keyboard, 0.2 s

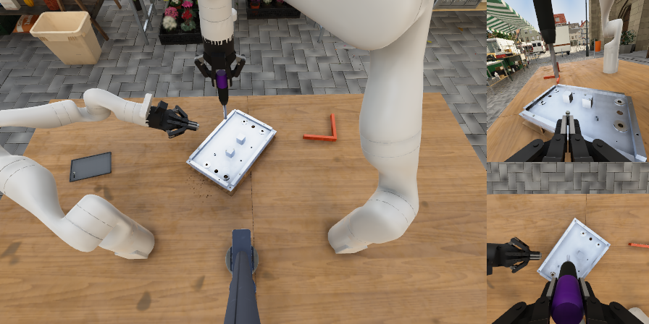R -61 480 538, -1 100 2, 100 1 3, 31. L -184 678 528, 96 27 -7, -11 12 -99, 2. Camera 808, 0 87 49, 100 0 0

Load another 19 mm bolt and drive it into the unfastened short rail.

R> x30 L> d41 r5 w6 k5 q1 l5 x2
